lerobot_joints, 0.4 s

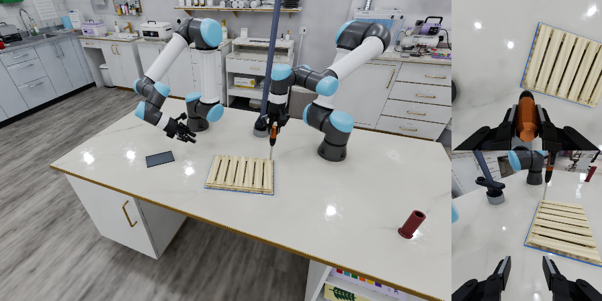R joints -21 -1 126 81 61 27, 373 -271 143, -39 68 -62, 87 50 0, 50. L joints 34 -20 127 108 91 -116, 264 125 210, 2 0 -100, 50 -87 1, 29. Camera 1223 292 805, -73 -32 -60, -39 92 -3
{"right_j1.pos": -21.1, "right_j2.pos": -1.2, "right_j3.pos": 126.2, "right_j4.pos": 80.8, "right_j5.pos": 60.6, "right_j6.pos": 26.6, "right_grip.pos": 59, "left_j1.pos": 34.0, "left_j2.pos": -20.0, "left_j3.pos": 127.0, "left_j4.pos": 108.2, "left_j5.pos": 90.9, "left_j6.pos": -116.0, "left_grip.pos": 34}

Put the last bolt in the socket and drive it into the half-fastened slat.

{"right_j1.pos": -21.1, "right_j2.pos": -1.1, "right_j3.pos": 126.2, "right_j4.pos": 80.8, "right_j5.pos": 60.6, "right_j6.pos": 26.6, "right_grip.pos": 59, "left_j1.pos": 33.9, "left_j2.pos": -20.0, "left_j3.pos": 127.8, "left_j4.pos": 109.0, "left_j5.pos": 90.8, "left_j6.pos": -116.1, "left_grip.pos": 12}
